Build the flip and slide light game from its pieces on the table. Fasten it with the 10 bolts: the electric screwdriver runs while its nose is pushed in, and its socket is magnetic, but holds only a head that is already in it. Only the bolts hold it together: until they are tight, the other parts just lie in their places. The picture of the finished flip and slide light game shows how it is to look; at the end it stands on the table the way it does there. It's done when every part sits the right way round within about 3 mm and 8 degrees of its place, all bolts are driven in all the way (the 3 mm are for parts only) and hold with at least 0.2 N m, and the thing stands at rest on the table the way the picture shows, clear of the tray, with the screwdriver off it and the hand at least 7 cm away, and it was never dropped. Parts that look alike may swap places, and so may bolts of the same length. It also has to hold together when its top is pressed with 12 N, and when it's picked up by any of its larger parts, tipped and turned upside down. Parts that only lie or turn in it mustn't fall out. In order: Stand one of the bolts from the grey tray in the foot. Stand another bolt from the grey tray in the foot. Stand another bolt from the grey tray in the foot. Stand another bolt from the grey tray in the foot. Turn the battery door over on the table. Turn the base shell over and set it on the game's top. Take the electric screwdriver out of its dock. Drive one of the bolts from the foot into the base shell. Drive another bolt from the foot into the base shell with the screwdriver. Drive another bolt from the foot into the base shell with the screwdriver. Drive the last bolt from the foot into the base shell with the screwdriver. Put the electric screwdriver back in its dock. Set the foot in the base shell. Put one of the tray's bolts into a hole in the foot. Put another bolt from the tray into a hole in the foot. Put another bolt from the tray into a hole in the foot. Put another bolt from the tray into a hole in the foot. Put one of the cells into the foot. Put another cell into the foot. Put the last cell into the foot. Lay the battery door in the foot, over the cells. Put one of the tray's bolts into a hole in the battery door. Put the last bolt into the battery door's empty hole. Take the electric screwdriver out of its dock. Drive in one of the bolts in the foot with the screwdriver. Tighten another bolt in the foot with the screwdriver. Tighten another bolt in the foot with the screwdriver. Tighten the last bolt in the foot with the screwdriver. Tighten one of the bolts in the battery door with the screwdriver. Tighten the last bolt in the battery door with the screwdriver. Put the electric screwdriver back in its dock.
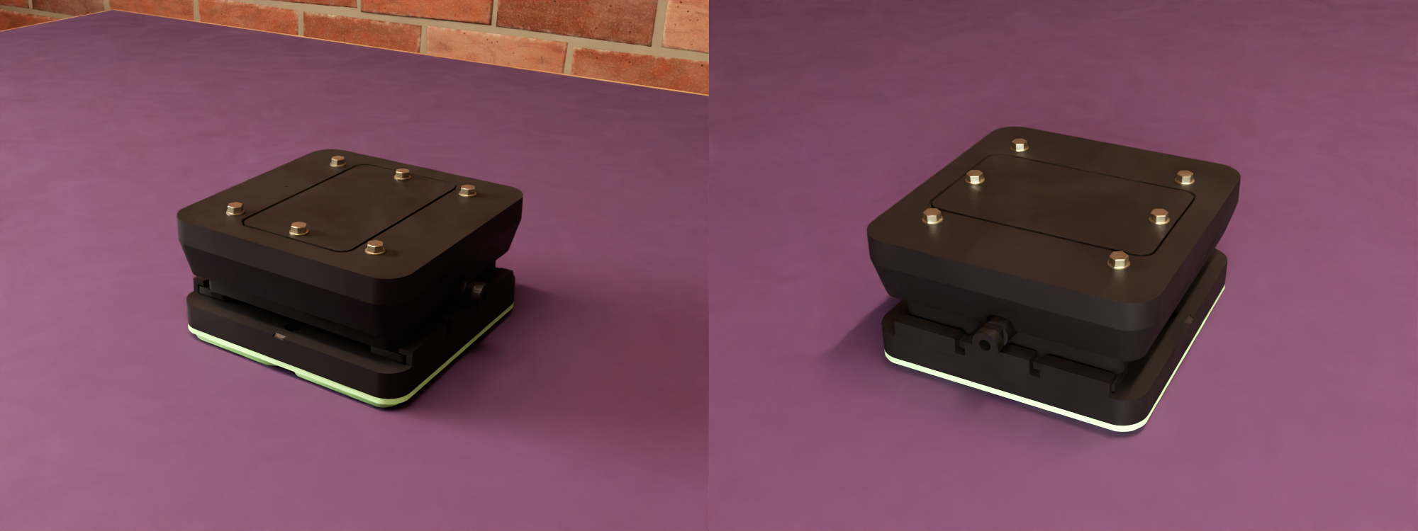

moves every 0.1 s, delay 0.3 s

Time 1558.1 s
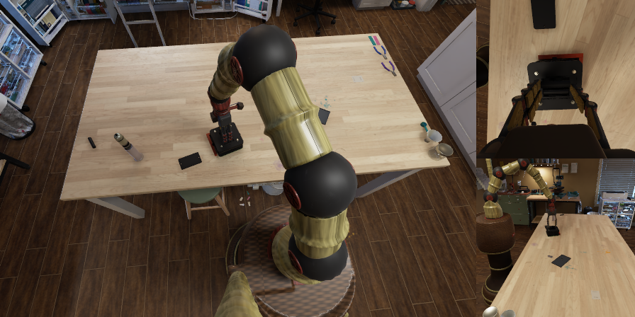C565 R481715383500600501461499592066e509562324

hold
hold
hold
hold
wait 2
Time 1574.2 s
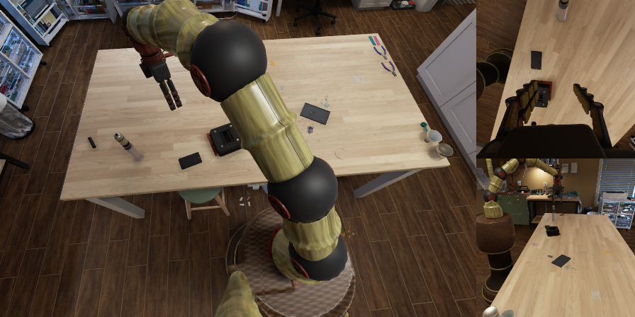C565 R430657389501600500447500585080e494553311

R470498503501497502500
R482497500
R493497499500499501500
hold
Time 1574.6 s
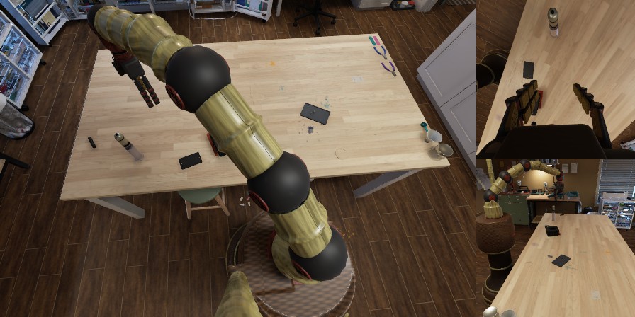C565 R410657391501600500442500581080e482566316

R501499499
hold
hold
hold
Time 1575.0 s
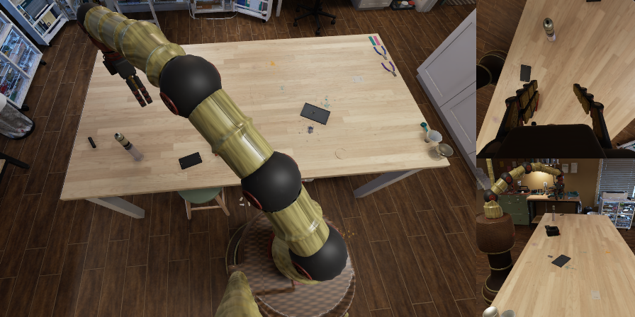C565 R404657392500600500440500580080e478570317

hold
B500503500
B500508500
B500516500
B500523500
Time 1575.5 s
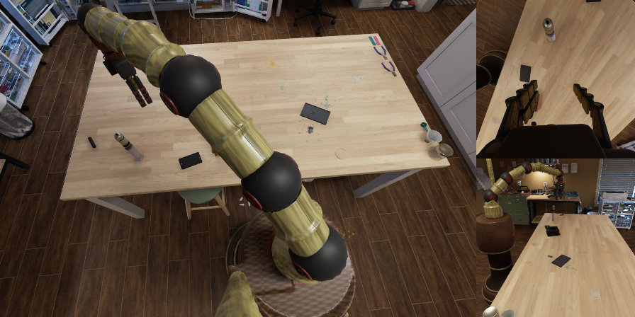C565 R404657392500600500440500580080e478570317

B500531500
B500537500
B500543500
B500547500
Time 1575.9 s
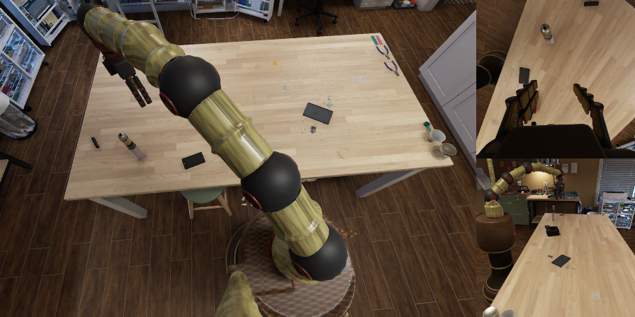C565 R403657391500600501440500580080e475571317

B500552500
B500555500
B500558500
B500559500
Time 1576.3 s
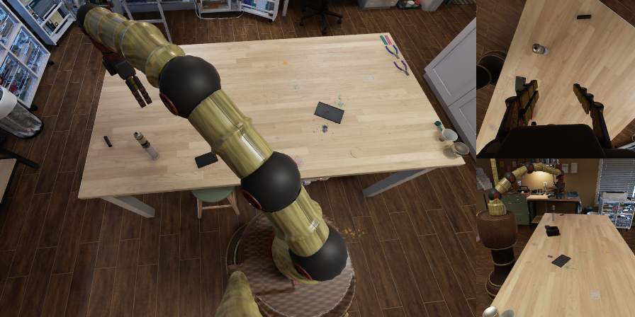C565 R404657391500600501440500580080e475571317

B500559500
B500559500
B500557500
B501554500
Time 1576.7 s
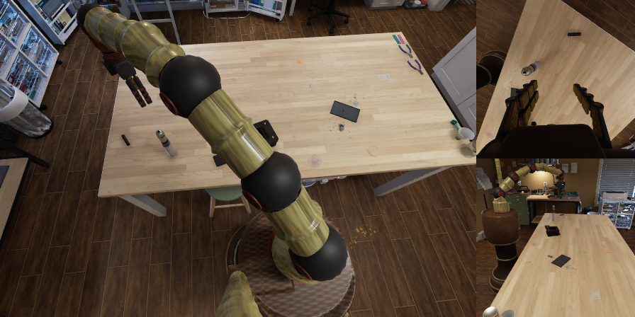C565 R404657391500600501440500580080e478571317

B501551500
B500547500
B500541500
B500535500
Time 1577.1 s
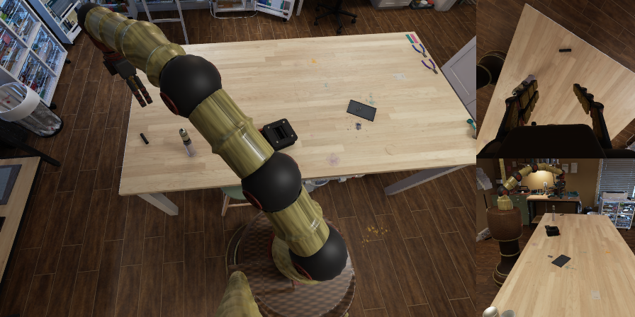C565 R404657392500600501440500580080e476570317

B500528500
B500521500
B500514500
hold
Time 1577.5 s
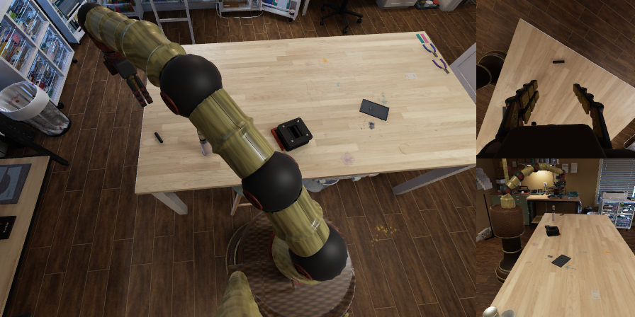C565 R405657392500600501440500580080e480570317

hold
hold
hold
hold
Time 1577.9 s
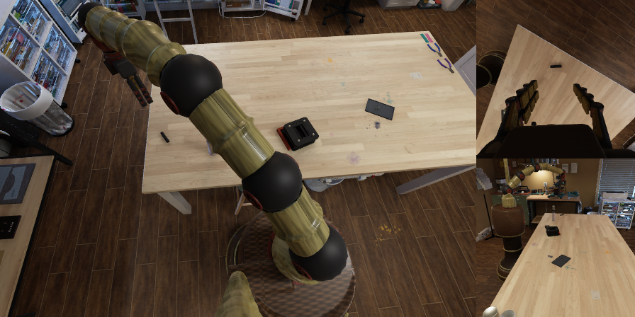C565 R405657392500600500440500580080e480570317

hold
hold
hold
hold
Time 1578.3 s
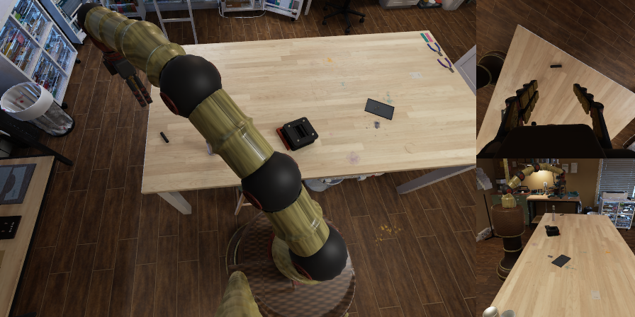C565 R404657392500600500440500580080e478570317

hold
hold
hold
hold
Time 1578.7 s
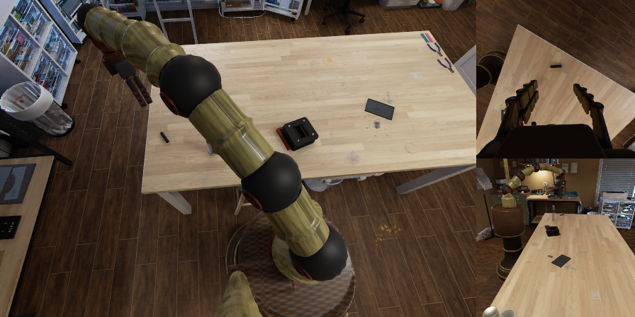C565 R404657392500600500440500580080e478570317

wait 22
R502501498
R501506498
R501515499
R500527500
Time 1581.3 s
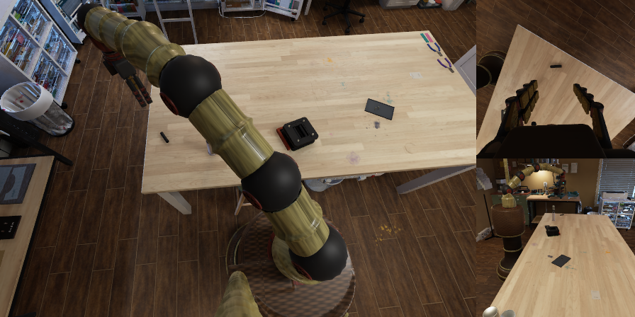C565 R404658391500600500440500580080e478570317

R500539499
R500549499
R501552498
R501553498
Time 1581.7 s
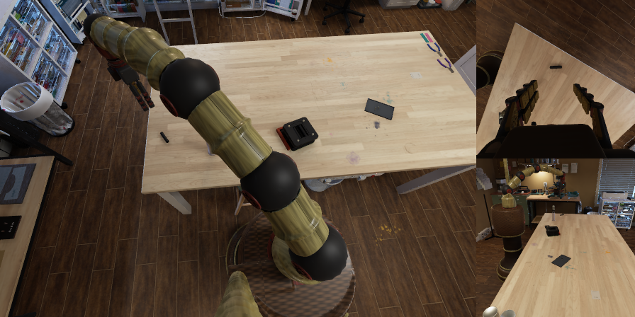C565 R403668392500600500440500580080e477574319

R500552498
R499551498
R499551498
R500552498
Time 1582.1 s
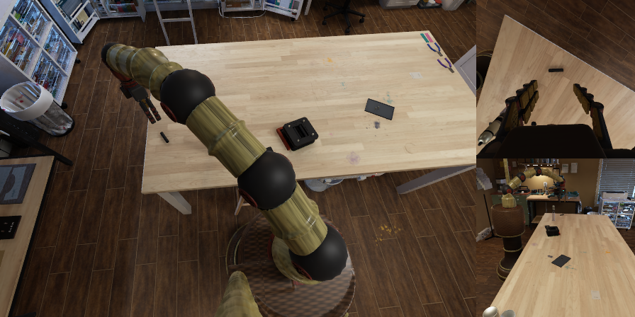C565 R403688392500600500440500580080e474581321

R500550499501499501500
R501546499
R502536499
R502520499
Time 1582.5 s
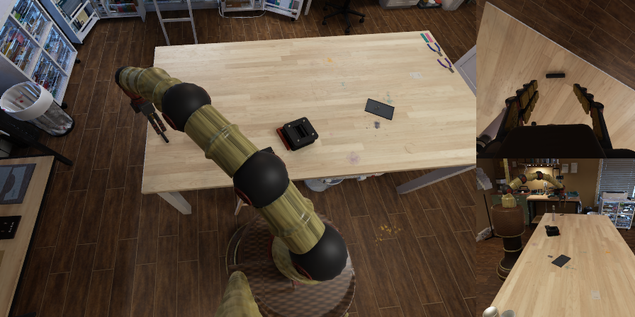C565 R402710391500600500440500580080e471593324

R501506500
R501500499
R501501499500500500500
R502502499
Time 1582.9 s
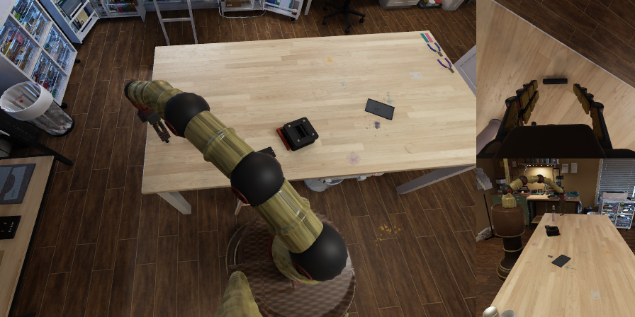C565 R403724391500600501439500580080e469603326

hold
hold
hold
hold
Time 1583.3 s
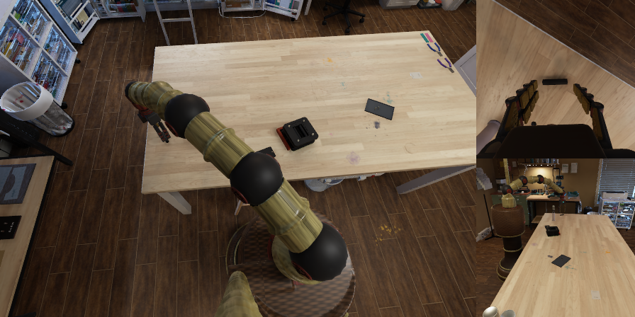C565 R403725392500600500439500579080e469604326

R501498499
hold
hold
hold
hold
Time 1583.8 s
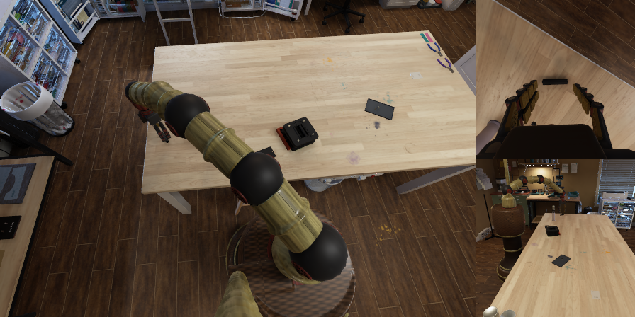C565 R403725392500600500439500579080e469604326

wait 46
R502502499
R502507499
R503513500500501500500
R503515501
R503512501
R502507499
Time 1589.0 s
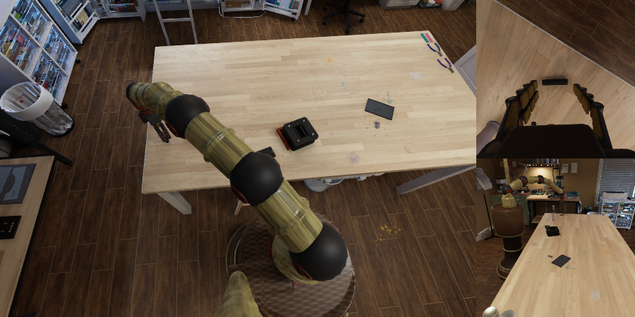C565 R403728392500600500439500580080e468607327

R502502499
R502501498
R502501498
R501501498
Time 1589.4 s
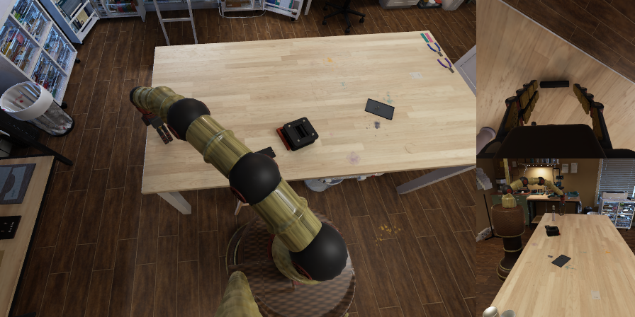C565 R403733392500600500440500580080e468610327

hold
hold
R501498499500501500480
R501498499
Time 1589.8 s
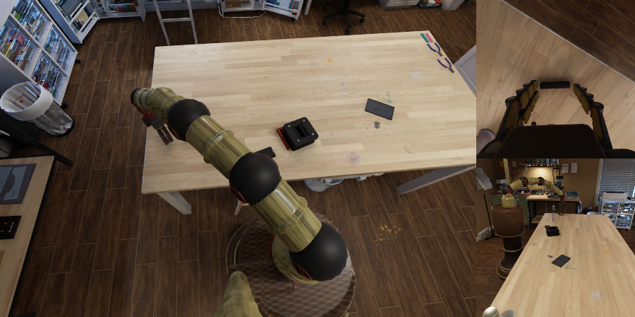C565 R403734392500600500440500580080e468610327

hold
hold
hold
hold
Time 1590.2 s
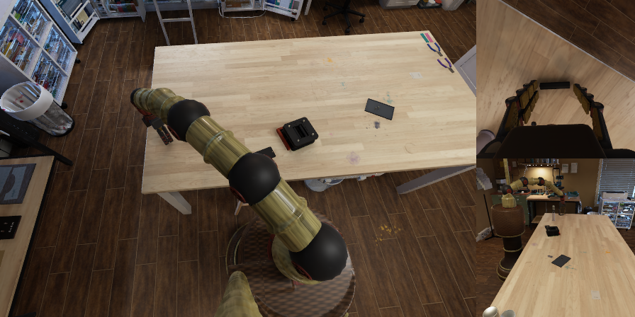C565 R403734392500600500441500581080e468611327

hold
hold
hold
R502498499500500500490
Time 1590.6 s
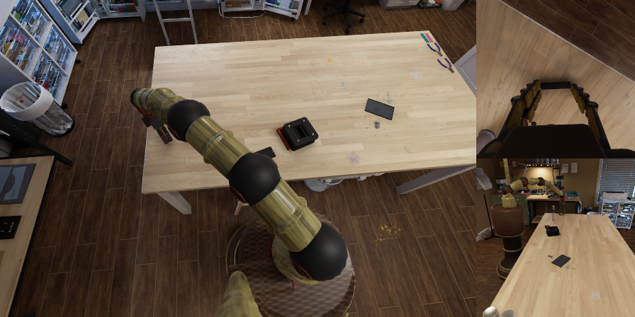C565 R403734392500600500441500581068e468611328

hold
hold
hold
hold
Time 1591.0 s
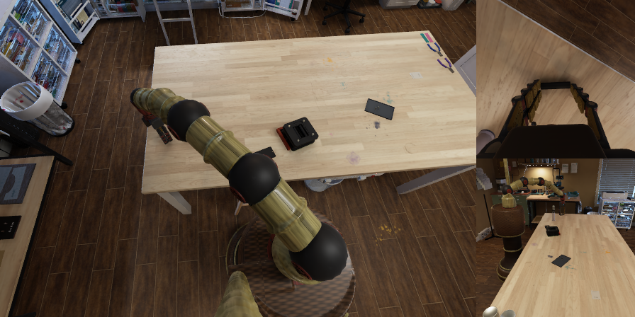C565 R403734392500600500441500581067e468611328

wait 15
R501497499
R501493499
R502485499
R504473500501501501500
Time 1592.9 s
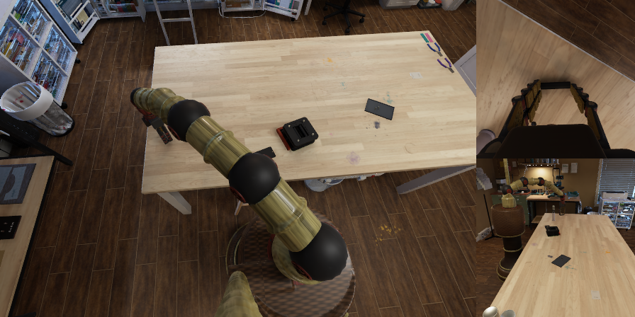C565 R403734392501600500441500581067e468611328

R509462501500504501500
R521458504500511500500
R533460507499518499500
R543467509499523499500
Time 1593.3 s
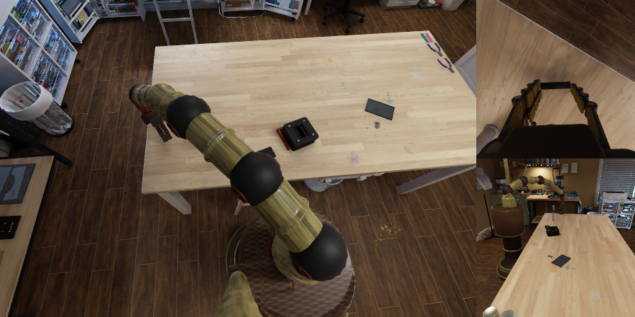C565 R405725392499600501443499582066e470603326

R548474511500526500500
R552483511500529500500
R554487512499530499500
R555491513499530499500
